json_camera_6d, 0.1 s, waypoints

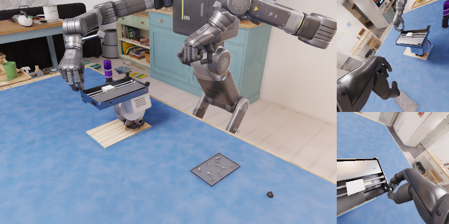R -330 -95 1022, 7 88 47, -9 48 -87, 12, tips 15 33 124, 24 60 125, 6 60 125, -10 42 57, -22 42 52. L 87 -148 883, -1 87 49, 99 -8 15, 19, tips 17 -23 106, 17 -71 107, 6 -44 74, -10 -40 66, -21 -39 60. Base. Camera 621, 0 -87 -49
{"right": {"position": [-0.330, -0.095, 1.022], "rotation": [0.993, -0.015, -0.116, -0.095, 0.478, -0.873], "gripper": 0.012, "thumb": [0.015, 0.033, 0.124], "index": [0.024, 0.060, 0.125], "middle": [0.006, 0.060, 0.125], "ring": [-0.010, 0.042, 0.057], "little": [-0.022, 0.042, 0.052]}, "left": {"position": [0.087, -0.148, 0.883], "rotation": [-0.168, -0.485, 0.858, 0.986, -0.078, 0.148], "gripper": 0.019, "thumb": [0.017, -0.023, 0.106], "index": [0.017, -0.071, 0.107], "middle": [0.006, -0.044, 0.074], "ring": [-0.010, -0.040, 0.066], "little": [-0.021, -0.039, 0.060]}, "base": [0.000, 0.000, 0.000]}

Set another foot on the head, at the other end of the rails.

{"right": {"position": [-0.329, -0.094, 1.023], "rotation": [0.993, -0.015, -0.116, -0.095, 0.480, -0.872], "gripper": 0.019, "thumb": [0.015, 0.030, 0.125], "index": [0.024, 0.064, 0.125], "middle": [0.006, 0.064, 0.125], "ring": [-0.011, 0.043, 0.056], "little": [-0.021, 0.041, 0.052]}, "left": {"position": [0.087, -0.149, 0.883], "rotation": [-0.167, -0.487, 0.857, 0.986, -0.075, 0.149], "gripper": 0.019, "thumb": [0.017, -0.023, 0.106], "index": [0.017, -0.071, 0.107], "middle": [0.006, -0.044, 0.074], "ring": [-0.010, -0.040, 0.066], "little": [-0.021, -0.039, 0.059]}, "base": [0.000, 0.000, 0.000]}
